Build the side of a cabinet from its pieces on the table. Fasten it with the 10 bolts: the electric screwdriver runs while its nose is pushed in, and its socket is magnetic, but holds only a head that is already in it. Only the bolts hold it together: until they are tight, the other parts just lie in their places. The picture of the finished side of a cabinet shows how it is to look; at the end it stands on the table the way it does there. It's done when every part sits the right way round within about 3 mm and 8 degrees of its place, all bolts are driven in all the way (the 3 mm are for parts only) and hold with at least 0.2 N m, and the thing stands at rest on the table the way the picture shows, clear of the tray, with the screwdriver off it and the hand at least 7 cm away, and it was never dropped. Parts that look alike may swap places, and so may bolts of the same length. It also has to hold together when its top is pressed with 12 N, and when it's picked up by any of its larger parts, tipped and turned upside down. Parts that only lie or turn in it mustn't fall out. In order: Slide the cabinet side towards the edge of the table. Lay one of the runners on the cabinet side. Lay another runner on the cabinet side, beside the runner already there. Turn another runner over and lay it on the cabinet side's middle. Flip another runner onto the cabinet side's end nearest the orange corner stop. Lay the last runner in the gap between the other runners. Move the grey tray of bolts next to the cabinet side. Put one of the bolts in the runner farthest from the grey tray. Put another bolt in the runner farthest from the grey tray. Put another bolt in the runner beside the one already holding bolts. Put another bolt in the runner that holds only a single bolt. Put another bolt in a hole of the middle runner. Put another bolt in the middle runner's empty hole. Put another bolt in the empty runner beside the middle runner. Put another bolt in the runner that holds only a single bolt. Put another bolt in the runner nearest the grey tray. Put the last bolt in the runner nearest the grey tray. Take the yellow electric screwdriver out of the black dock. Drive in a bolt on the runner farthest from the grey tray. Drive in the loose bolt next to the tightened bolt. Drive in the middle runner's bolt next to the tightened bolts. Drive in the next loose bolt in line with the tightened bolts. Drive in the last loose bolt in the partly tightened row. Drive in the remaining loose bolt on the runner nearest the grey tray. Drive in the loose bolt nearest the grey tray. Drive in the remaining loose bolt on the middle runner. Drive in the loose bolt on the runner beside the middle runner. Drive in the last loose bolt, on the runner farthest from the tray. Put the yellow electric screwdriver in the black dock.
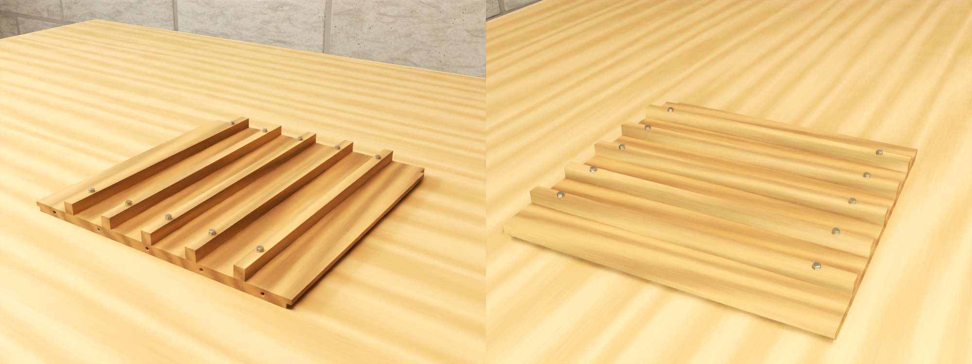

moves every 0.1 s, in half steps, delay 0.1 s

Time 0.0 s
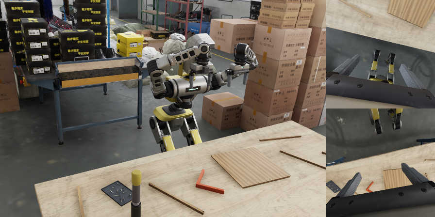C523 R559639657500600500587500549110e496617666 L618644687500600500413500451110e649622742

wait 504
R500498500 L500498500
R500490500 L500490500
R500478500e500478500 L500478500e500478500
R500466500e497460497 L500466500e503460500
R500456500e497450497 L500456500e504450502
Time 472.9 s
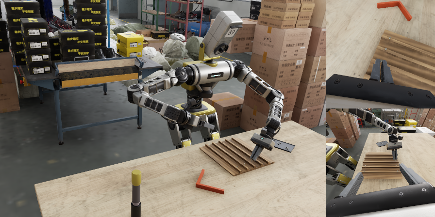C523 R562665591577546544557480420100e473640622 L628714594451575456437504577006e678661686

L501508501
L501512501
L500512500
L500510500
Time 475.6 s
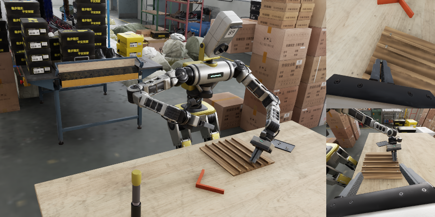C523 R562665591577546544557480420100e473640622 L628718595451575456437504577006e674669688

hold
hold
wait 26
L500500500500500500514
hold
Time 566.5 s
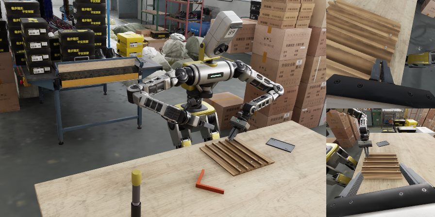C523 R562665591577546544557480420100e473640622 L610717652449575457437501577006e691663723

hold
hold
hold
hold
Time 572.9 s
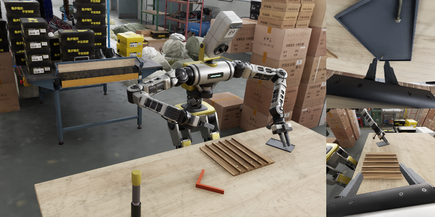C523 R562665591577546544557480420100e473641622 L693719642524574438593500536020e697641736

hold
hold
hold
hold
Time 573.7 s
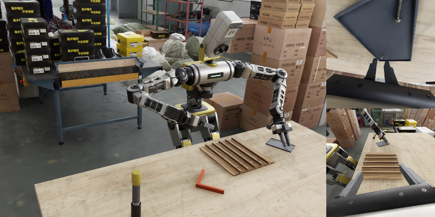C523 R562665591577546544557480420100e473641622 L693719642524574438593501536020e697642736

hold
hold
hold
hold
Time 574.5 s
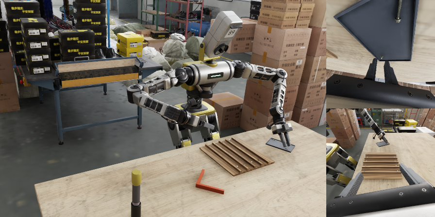C523 R562665591577546544557480420100e473641622 L693719642524574438593501536020e697642736

hold
hold
hold
L500502500500498500497
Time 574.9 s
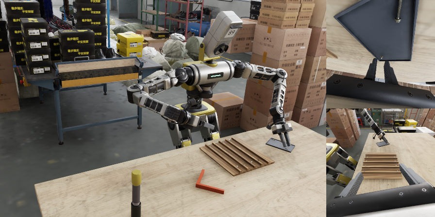C523 R562665591577546544557480420100e473641622 L693719642524574438593501536020e697642736

L500504500500490500500
L500508500500484500500
L500512500500486500500
L500514500500490500500
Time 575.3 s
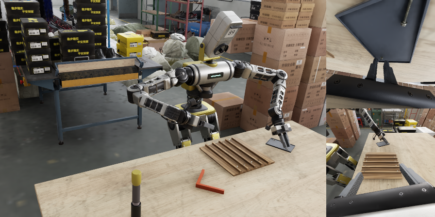C523 R562665591577546544557480420100e473641622 L693720642528575440590501543017e697643735

L500512500
L501508499500498500503
L501504499500500500500
L501504501500500500495
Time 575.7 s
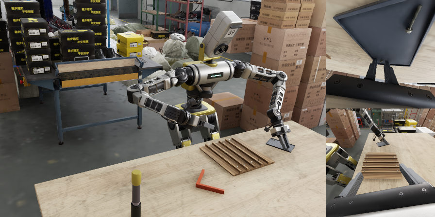C523 R561665591577546544557480420100e473641622 L693722642531574441589501546020e697645733

L501504501500500500480
hold
hold
hold
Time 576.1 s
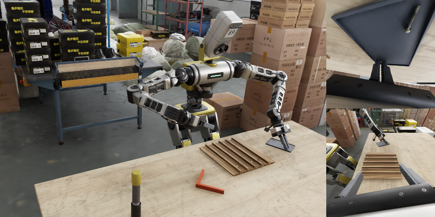C523 R561665591577546544557480420100e473641622 L693722642531574441589500546006e697645733

hold
hold
hold
hold
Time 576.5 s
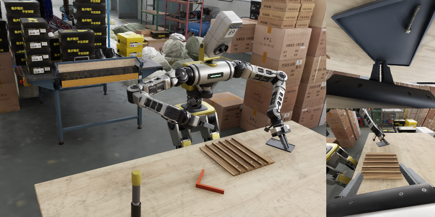C523 R561665591577546544557480420100e473641622 L693722642531574440589500546006e697645733

hold
hold
hold
hold
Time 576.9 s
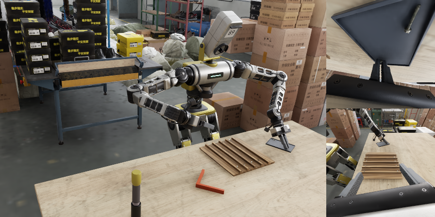C523 R561665591577546544557480420100e473641622 L693722642531574440589500546006e697645733

hold
hold
hold
hold
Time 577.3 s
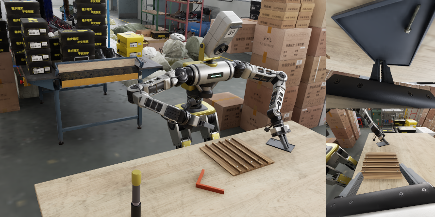C523 R561665591577546544557480420100e473641622 L693722642531574440589500546006e697645733

hold
hold
hold
hold
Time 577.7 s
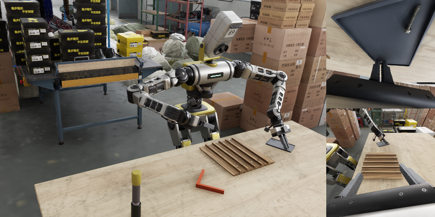C523 R561665591577546544557480420100e473641622 L693722642531574440589500546006e697645733

hold
hold
hold
hold
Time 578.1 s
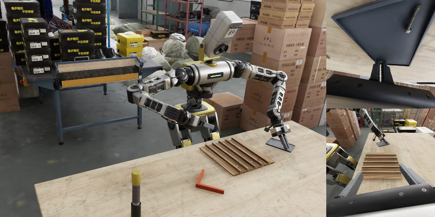C523 R561665591577546544557480420100e473641622 L693722642531574440589500546006e697645733

hold
hold
hold
hold
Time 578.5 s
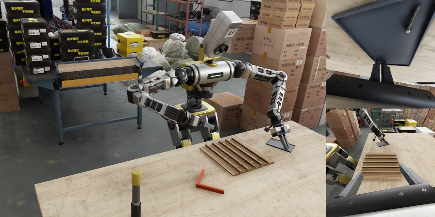C523 R561665591577546544557480420100e473641622 L693722642531574440589500546006e697645733

hold
hold
hold
hold
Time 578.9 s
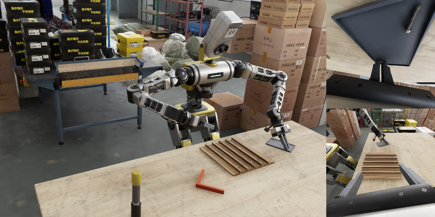C523 R561665591577546544557480420100e473641622 L693722642531574440589500546006e697645733

L499502499
L499492499
L497480500501500501500
L493464496503494509500
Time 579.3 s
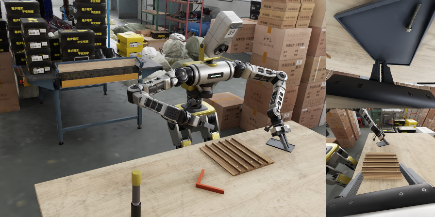C523 R562666591577546544557480420100e473641622 L693721642530575441589501546006e697644733

L483456486504484518500
L468460472509470533500
L454468464512460544500
L446474458513452551500
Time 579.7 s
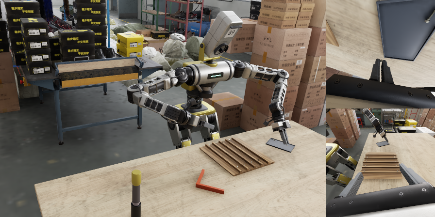C523 R562665591577546544557480420100e473641622 L686712637523584451575517564006e698641727

L444478456514448555500
L443482458514448558500
L444484459513450557500
L444488456513450557500
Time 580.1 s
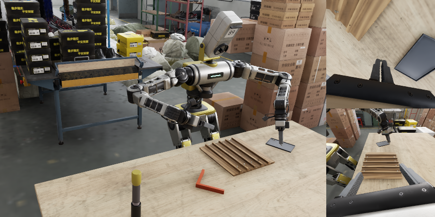C523 R562665591577546544557480420100e473641622 L675708629504593464539531587006e697641716

L443492455513448557500e487510449
L444498456513448557500
L447500454513450557500
L450506454513450557500
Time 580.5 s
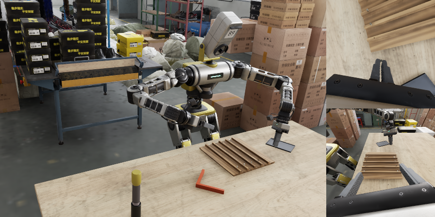C523 R561666591577546544557480420100e473641622 L663706619476593470489528595006e694644705

L451510455513450557500
L453514459513452554500
L460516467510458545500
L472522477506468533500
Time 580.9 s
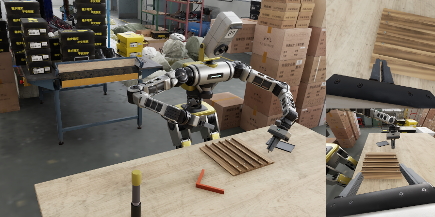C523 R562665591577546544557480420100e473641622 L653708609451580466447504585006e690652699

L482524487505480520500
L492520494503492509500
L496512498500498503500
hold
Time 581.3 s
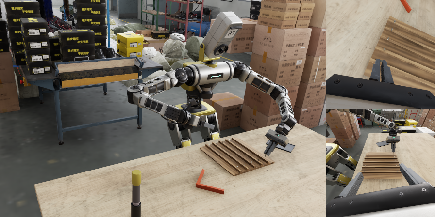C523 R561665591577546544557480420100e473641622 L649713606446575462437494577006e687657698

hold
hold
hold
hold
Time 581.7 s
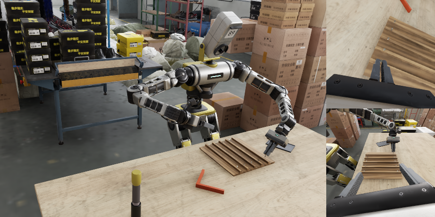C523 R562665591577546544557480420100e473641622 L649713607445574462437494577006e687658698

hold
hold
hold
hold
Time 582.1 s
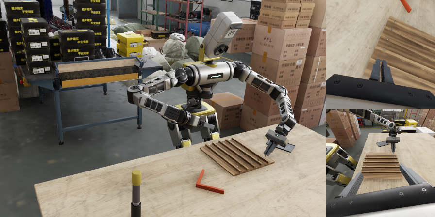C523 R562665591577546544557480420100e473641622 L649713607446575462437494577006e687658698

hold
hold
hold
hold
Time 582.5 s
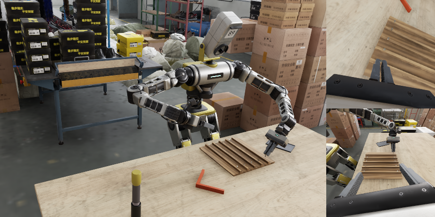C523 R562665591577546544557480420100e473641622 L649713607446575462437494577006e687658698

hold
hold
hold
hold
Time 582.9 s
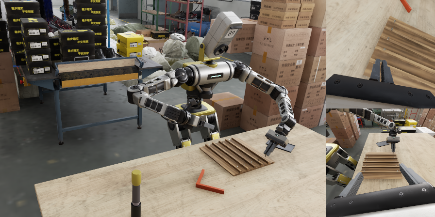C523 R562665591577546544557480420100e473641622 L649713607446575462437494577006e687658698

hold
hold
hold
L501502499
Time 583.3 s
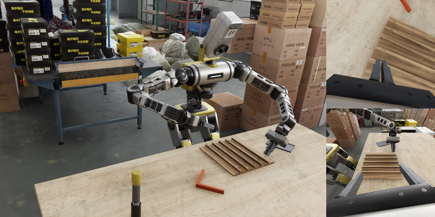C523 R562665591577546544557480420100e473641622 L649713607446575462437494577006e687658698

L503502500
L501506501
L500512500
L500512500
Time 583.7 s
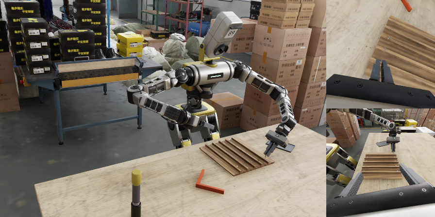C523 R562665591577546544557480420100e473641622 L650714607446575462437494577006e687658698

L500510500
hold
hold
hold
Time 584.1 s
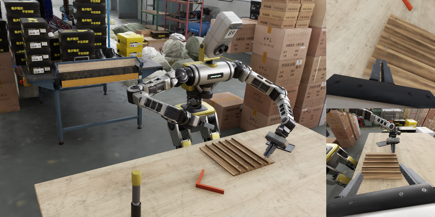C523 R562665591577546544557480420100e473641622 L650716607445574462437494577006e687659698

hold
Le489522505
hold
hold
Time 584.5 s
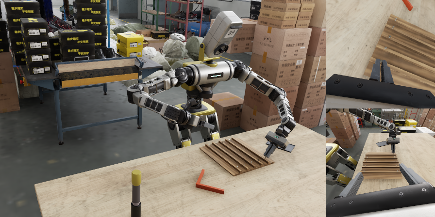C523 R561665591577546544557480420100e473641622 L650716607445574462437494577006e686661698

L500502500
hold
hold
L499502499
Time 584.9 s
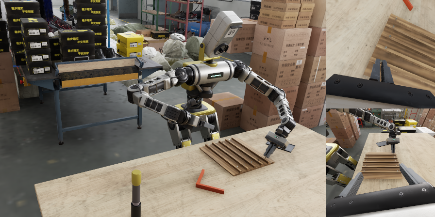C523 R562666591577546544557480420100e473640622 L650716607446575462437494577006e685662698

hold
L500502500
L501502501
hold
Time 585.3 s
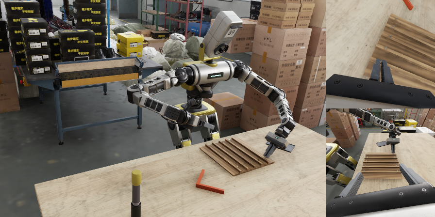C523 R562665591577546544557480420100e473640622 L650716606446575462437494577006e685662698

L500502500
hold
hold
hold
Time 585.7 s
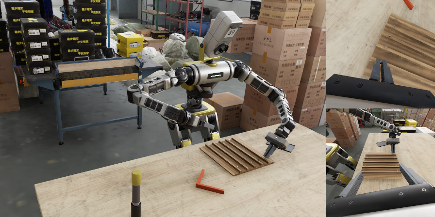C523 R562665591577546544557480420100e473640622 L650717606446575462437494577006e685662698

Le489526505
hold
hold
hold
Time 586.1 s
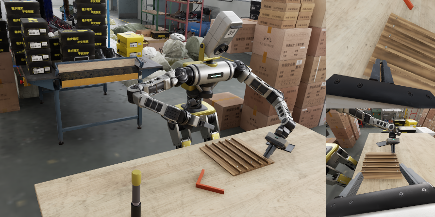C523 R562665591577546544557480420100e473641622 L650717607446575462437494577006e683666699

hold
hold
hold
hold
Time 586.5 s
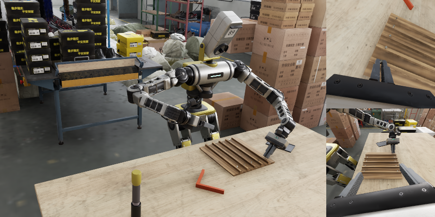C523 R562665591577546544557480420100e473641622 L650717607446575462437494577006e683665699

hold
hold
hold
hold
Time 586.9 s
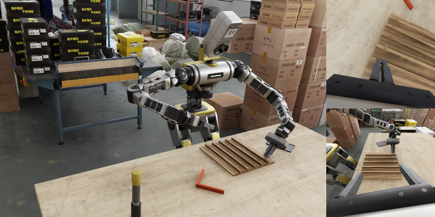C523 R562665591577546544557480420100e473641622 L650717607446575462437494577006e683665699

hold
hold
hold
hold
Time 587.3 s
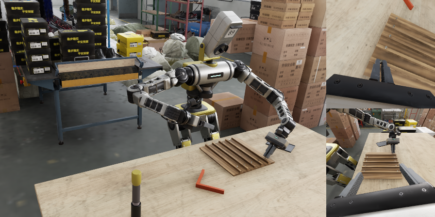C523 R562665591577546544557480420100e473641622 L650717606446575462437494577006e683665699

hold
hold
hold
hold
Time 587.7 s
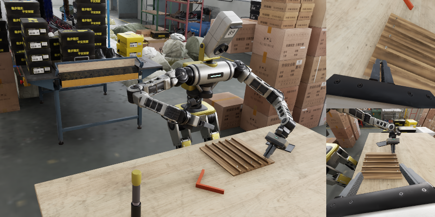C523 R562665591577546544557480420100e473641622 L650717606446575462437494577006e683665699

hold
hold
hold
hold
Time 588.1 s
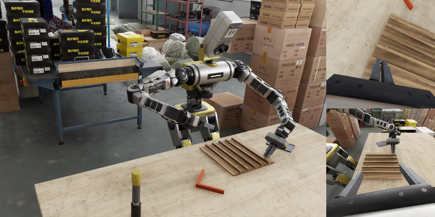C523 R562665591577546544557480420100e473641622 L650717606446575462437494577006e683665699

hold
hold
hold
hold
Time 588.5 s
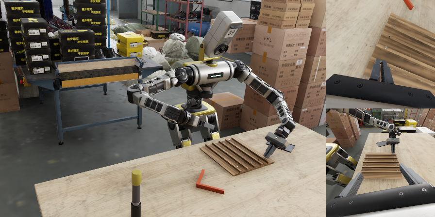C523 R562665591577546544557480420100e473641622 L650717606446575462437494577006e683665699

hold
hold
hold
hold
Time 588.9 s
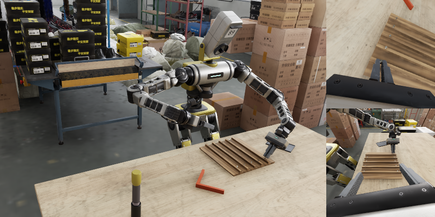C523 R562665591577546544557480420100e473641622 L650717606446575462437494577006e683665699

hold
hold
hold
hold
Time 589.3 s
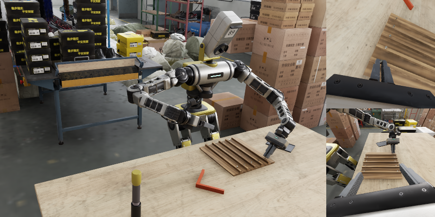C523 R562665591577546544557480420100e473641622 L650717606446575462437494577006e683665699

hold
hold
hold
hold
